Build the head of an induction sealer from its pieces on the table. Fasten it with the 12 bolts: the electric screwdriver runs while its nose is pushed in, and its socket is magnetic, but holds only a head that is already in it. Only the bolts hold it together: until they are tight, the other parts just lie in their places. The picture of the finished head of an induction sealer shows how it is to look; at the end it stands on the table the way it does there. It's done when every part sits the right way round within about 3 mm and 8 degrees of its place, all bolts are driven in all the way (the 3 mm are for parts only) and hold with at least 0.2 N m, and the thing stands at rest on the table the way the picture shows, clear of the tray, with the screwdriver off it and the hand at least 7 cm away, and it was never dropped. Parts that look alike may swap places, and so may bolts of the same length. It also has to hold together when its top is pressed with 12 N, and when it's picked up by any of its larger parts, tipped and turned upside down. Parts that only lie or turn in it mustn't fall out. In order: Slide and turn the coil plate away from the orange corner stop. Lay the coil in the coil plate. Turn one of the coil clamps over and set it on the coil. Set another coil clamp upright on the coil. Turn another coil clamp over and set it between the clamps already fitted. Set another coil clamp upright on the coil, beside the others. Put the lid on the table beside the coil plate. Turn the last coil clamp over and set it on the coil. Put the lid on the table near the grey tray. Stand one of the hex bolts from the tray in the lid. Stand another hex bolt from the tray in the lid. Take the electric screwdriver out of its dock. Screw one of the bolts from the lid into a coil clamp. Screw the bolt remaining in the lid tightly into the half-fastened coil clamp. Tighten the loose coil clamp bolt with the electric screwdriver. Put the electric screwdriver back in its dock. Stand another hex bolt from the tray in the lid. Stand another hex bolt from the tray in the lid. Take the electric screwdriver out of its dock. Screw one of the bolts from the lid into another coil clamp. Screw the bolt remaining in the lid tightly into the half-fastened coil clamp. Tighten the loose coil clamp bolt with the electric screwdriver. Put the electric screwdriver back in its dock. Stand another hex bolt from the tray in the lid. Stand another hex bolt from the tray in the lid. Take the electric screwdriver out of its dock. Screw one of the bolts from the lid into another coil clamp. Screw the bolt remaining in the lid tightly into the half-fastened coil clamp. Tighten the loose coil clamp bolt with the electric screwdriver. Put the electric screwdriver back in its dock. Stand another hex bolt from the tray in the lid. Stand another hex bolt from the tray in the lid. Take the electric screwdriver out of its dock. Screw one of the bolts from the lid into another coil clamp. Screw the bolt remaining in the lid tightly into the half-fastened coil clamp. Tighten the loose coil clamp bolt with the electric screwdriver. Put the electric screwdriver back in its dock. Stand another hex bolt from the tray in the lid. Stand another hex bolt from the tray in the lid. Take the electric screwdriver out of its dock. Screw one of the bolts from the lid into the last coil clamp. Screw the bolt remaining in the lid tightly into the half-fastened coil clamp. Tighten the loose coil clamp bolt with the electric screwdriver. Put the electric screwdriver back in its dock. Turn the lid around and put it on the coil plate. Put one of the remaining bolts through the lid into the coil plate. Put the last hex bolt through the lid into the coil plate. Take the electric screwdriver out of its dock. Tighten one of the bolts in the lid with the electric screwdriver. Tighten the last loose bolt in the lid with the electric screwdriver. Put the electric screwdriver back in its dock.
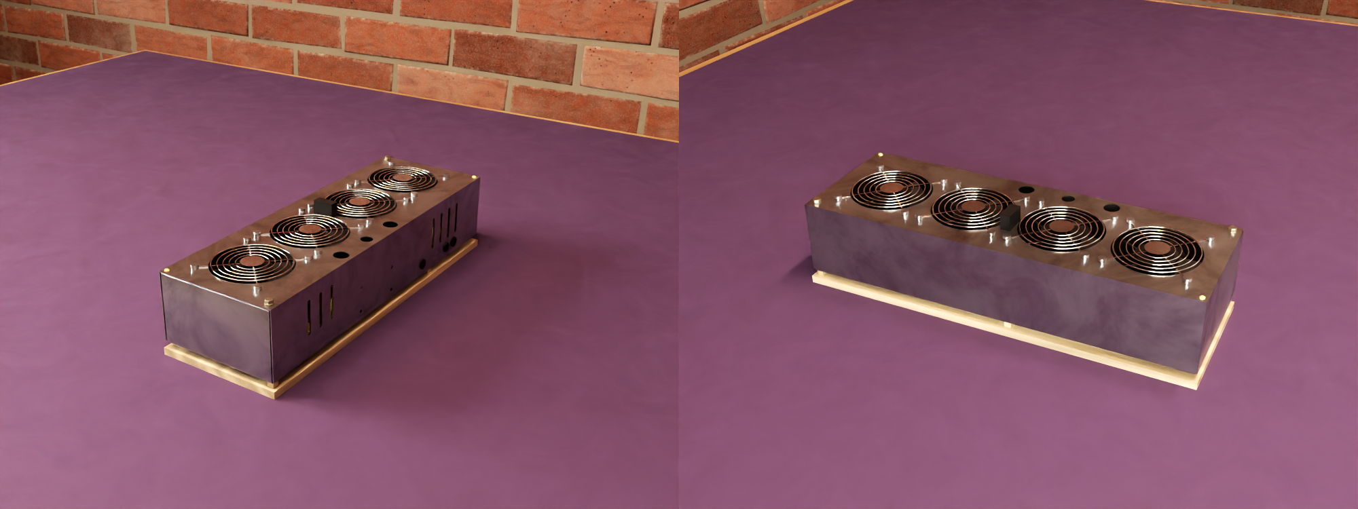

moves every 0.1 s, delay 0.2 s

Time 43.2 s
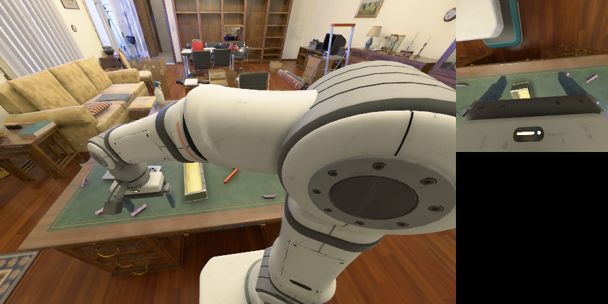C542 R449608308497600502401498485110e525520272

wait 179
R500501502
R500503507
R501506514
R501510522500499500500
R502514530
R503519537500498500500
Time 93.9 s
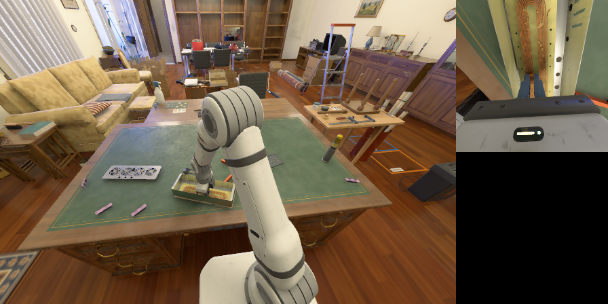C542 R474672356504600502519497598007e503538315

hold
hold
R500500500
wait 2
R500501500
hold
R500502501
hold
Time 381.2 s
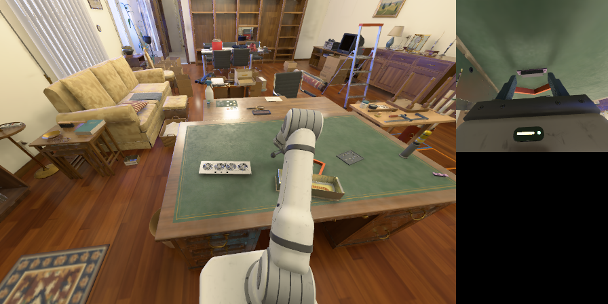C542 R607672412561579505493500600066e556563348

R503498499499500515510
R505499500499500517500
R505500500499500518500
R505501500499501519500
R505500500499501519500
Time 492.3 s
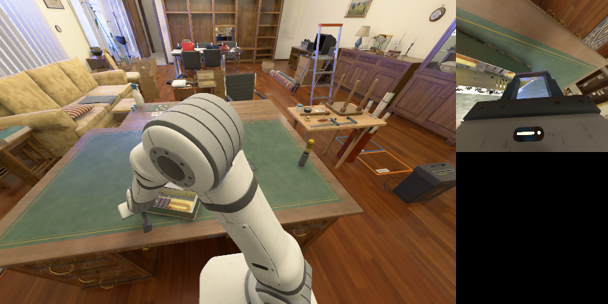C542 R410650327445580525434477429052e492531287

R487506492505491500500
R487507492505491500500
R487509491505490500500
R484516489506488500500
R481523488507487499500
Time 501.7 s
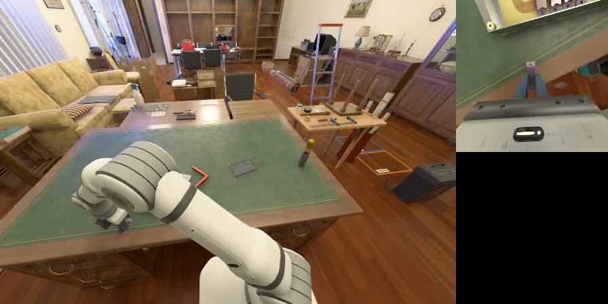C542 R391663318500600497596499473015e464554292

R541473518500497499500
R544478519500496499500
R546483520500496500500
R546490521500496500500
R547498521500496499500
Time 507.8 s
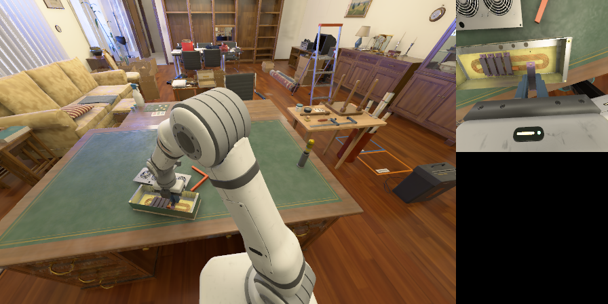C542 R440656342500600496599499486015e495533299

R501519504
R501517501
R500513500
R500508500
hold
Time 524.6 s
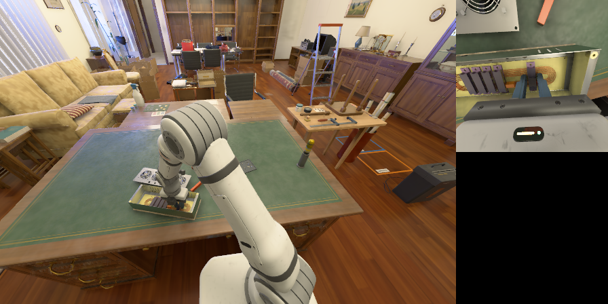C542 R440673345501600496599499486022e487542308

R501481501
R501476500
R500474499500501500500
R498476501500505500500
R496481505500509500500
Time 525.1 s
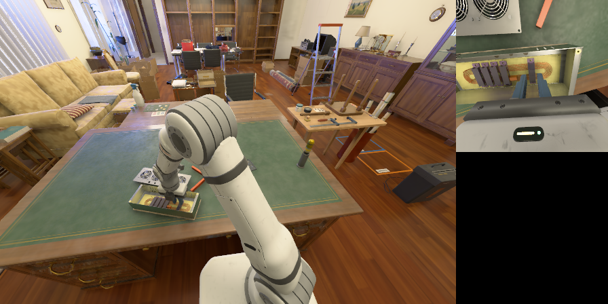C542 R440663345500600496599499486022e491538305

R494487509500516500500
R491492511500522499538
R489496513500528499500
R487499515500531500500
R487500516500532500500
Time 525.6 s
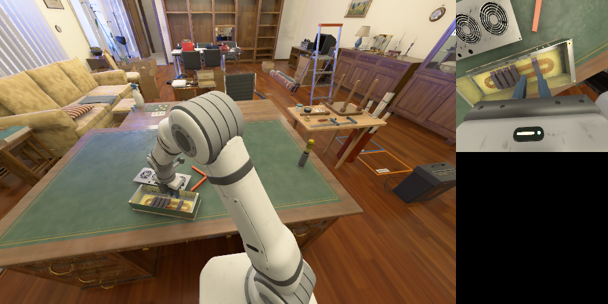C542 R437655350500600496588498453023e492537304

R488501516500532500500
R489501516500532500500
R489500517500532500500
R488500517500532500500
R487500516501532500500
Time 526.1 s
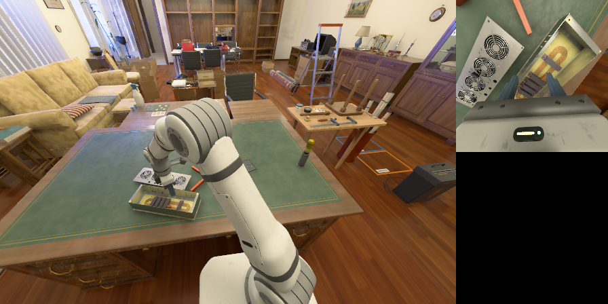C542 R432656360498600496551498414060e489541308

R488500516501532500500
R488500516500533500500
R488501516500533501500
R489500516501532500500
R489500516500532500500
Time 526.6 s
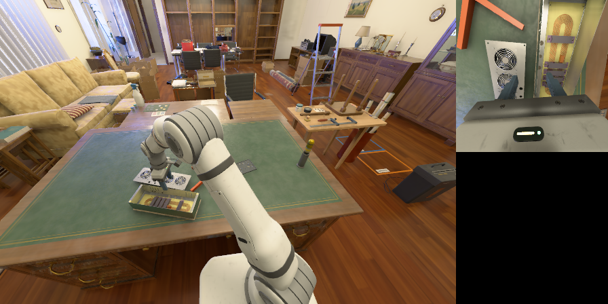C542 R427656369497600498493498400060e484547314

R488500516500532500500
R488501516500532500500
R488500516501532500500
R487500516501532500500
R487500516500532501500
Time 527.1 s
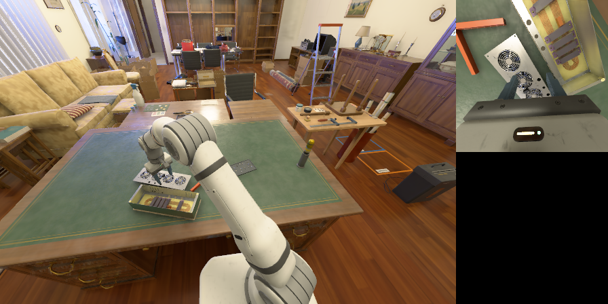C542 R422656377496600501433498426060e479555320

R488499516500532501500
R488499516500532500500
R488501515500532500500
R488501515500531500500
R490501514501528500500
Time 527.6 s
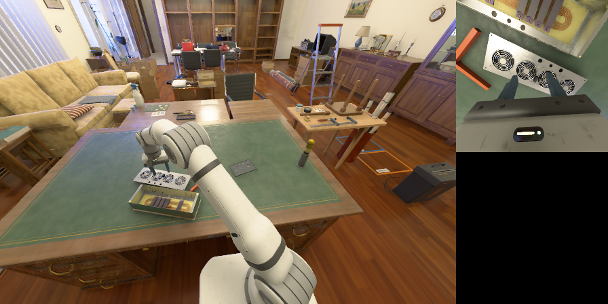C542 R416656384497600502403498478060e475564325

R492501512501523500500
R494501508500516500500
R496499505500510501500
hold
R500499500500501500500
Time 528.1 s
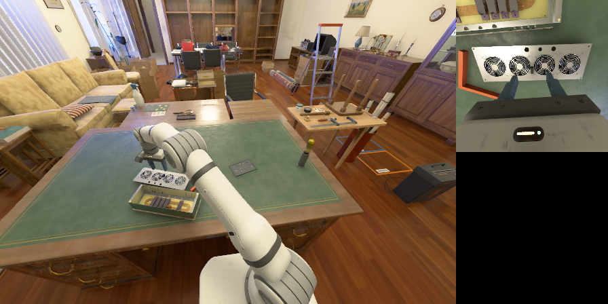C542 R412656389498600503401498516060e472571328

hold
hold
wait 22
R500500500500500500464
R500503500
R501508501500501500500
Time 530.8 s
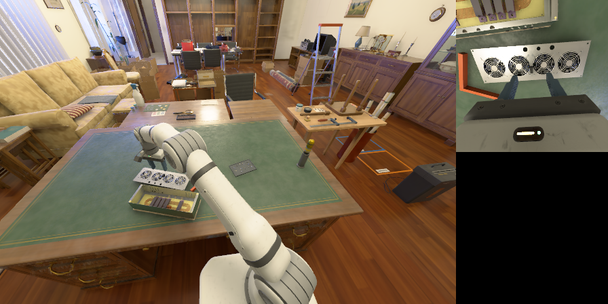C542 R412656389498600503401498516060e472571328

R502516502
R502524503500501499500
R502527503
R501525502
R501518500501501500500
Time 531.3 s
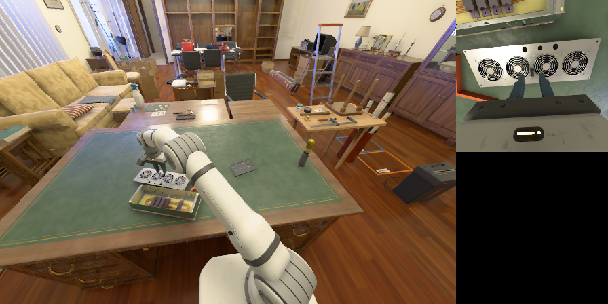C542 R412666390499600503402499518024e471575330

R500510500
R500504500
hold
hold
R500499500500500500476
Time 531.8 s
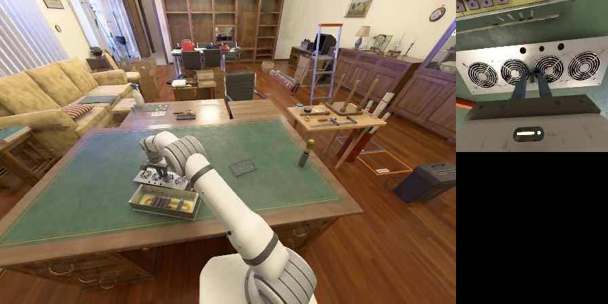C542 R412671390499600503402499519024e470578331

hold
hold
hold
hold
hold
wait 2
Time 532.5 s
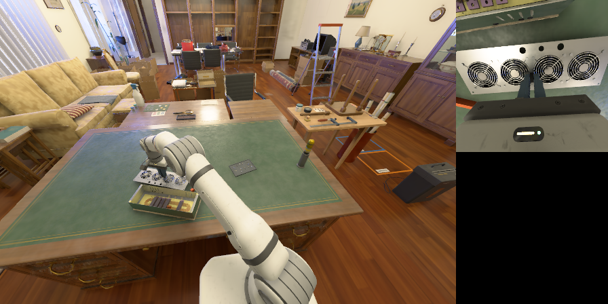C542 R412671390499600503402499519008e470578331

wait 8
R501498499
R501495499
R503489499
R507483499
R517479498500499500500
R526479496
R535483494500499500500
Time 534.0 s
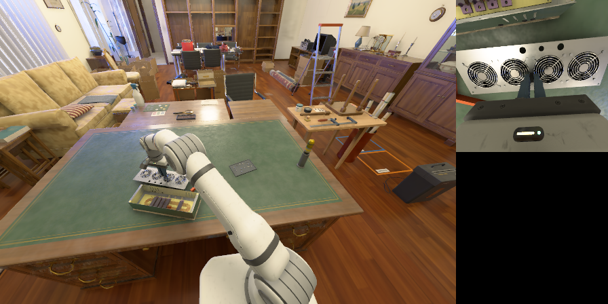C542 R414668389499600504402499519008e472574330

R542488492500498500500
R547492491499498500500
R549495491499498500500
R550497491
R551497490500499500500
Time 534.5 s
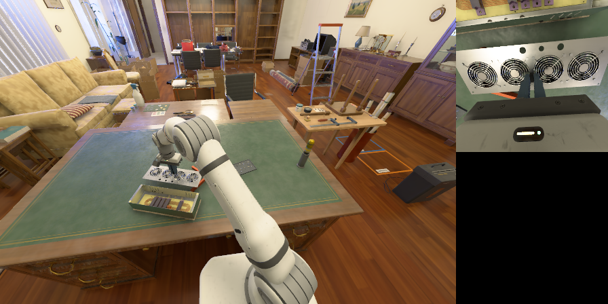C542 R434661387499600504401498516008e484557326

R552498490500498500500
R552498491
R552499492499498499500
R553499491
R553499490500498500500
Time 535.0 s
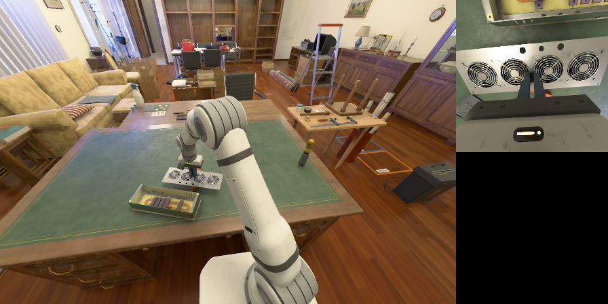C542 R462660382498600504401498513008e499544322

R552498490500498500500
R552498490500498500500
R552499490
R553499490500499500500
R553499489499498499500
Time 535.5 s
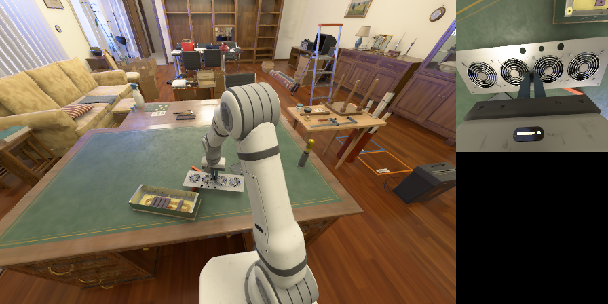C542 R493661377498600504400498508008e516535317

R552500489499498499500
R551502490500498500500
R550505490
R548509491500499499500
R539512492500499499500
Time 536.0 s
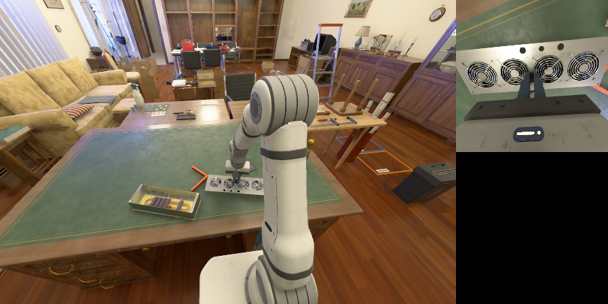C542 R519661372498600504400497505008e527532315

R529514494499499500500
R518513497
R509512499
R504508499
R501506500500500500518
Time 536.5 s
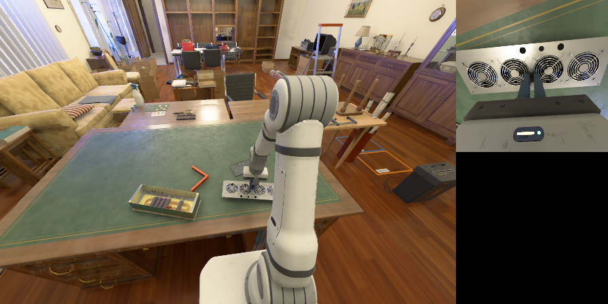C542 R538668369498600504400497503008e535533318

R500503500
hold
hold
hold
hold
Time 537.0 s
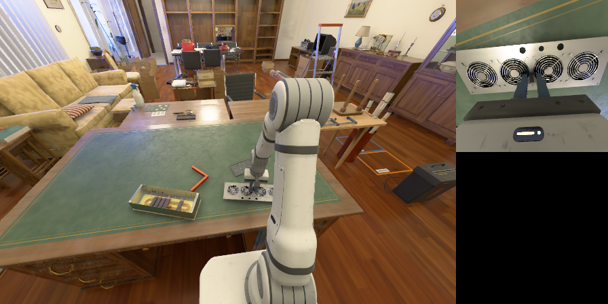C542 R539671369498600504400498503026e536534321

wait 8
R500498500
R500495500
R499492503500499500500
R498489508500497500500
R496488516500495500500
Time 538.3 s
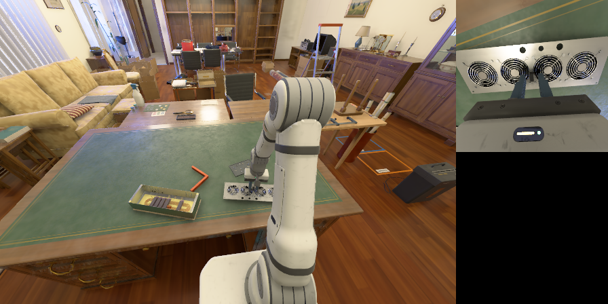C542 R539670369498600504400498503026e536534320

R493488524500493500540
R490492532500491500540
R488497539500488500540
R487499544500486500540
R486499546500486500540
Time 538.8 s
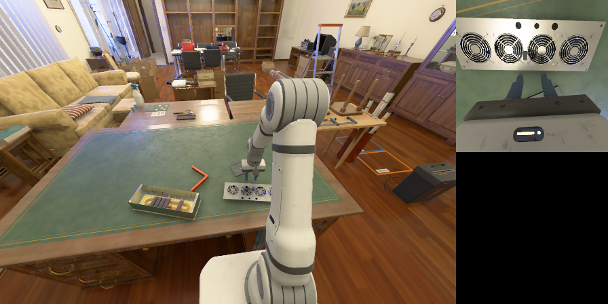C542 R535665382497600503400498490042e534535321

R487499546501487500540
R488500546501487500540
R489499541500488500537
R490499534500490500500
R493499524501493500500
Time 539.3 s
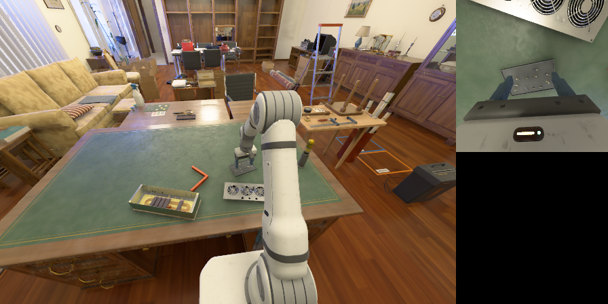C542 R527664409497600502407498463091e530547337

R495499515501495500500
R497499508
hold
hold
hold
